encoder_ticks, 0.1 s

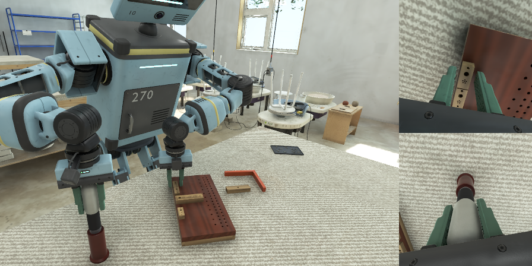R joints 69 75 -53 117 -101 91 63, 401 -396 920, 0 0 -100, -41 -91 0, 35. L joints 100 -2 -110 97 -104 73 -110, 331 -78 810, 0 0 -100, 55 83 0, 29. Torso joints 453. Base. Camera 907 -564 1303, -64 67 -37, 71 70 4
2830,2896,1443,3380,898,3083,2769,35,3182,2023,800,3156,861,2876,795,29,453,0,0,2048

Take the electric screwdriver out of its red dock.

2830,2896,1442,3380,896,3085,2769,1,3191,2025,808,3164,869,2883,797,29,453,0,0,2048
